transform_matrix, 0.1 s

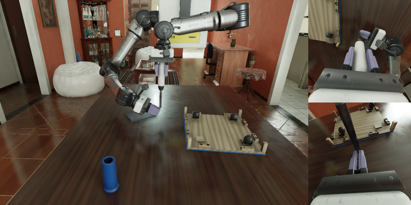R 486 -153 79, 16 92 -36, 98 -18 0, 2. L 489 -136 267, 3 -1 -100, -6 -100 1, 30. Base. Camera 1295 -159 466, -92 -1 -39, -1 100 1
right matrix: 0.065 0.984 0.163 0.486 0.359 -0.176 0.917 -0.153 0.931 -0.001 -0.365 0.079; gripper: 0.002
left matrix: 0.998 -0.062 0.027 0.489 -0.062 -0.998 -0.011 -0.136 0.028 0.009 -1.000 0.267; gripper: 0.030
base: 0.000 0.000 0.000

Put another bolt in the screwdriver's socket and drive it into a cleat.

right matrix: 0.059 0.987 0.147 0.487 0.360 -0.159 0.919 -0.153 0.931 -0.001 -0.365 0.080; gripper: 0.000
left matrix: 0.998 -0.062 0.028 0.489 -0.062 -0.998 -0.011 -0.136 0.028 0.009 -1.000 0.266; gripper: 0.001
